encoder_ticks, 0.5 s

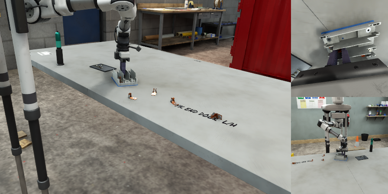R joints 57 102 -116 116 -89 62 81, 664 -39 799, -1 0 -100, -43 -91 1, 14. Torso joints 650. Base. Camera -193 -1081 1210, 65 65 -38, 72 -69 4
2699,3213,732,3368,1035,2755,2967,14,650,0,0,2048

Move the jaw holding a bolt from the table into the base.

2772,3284,808,3430,1110,2787,2936,19,650,0,0,2048
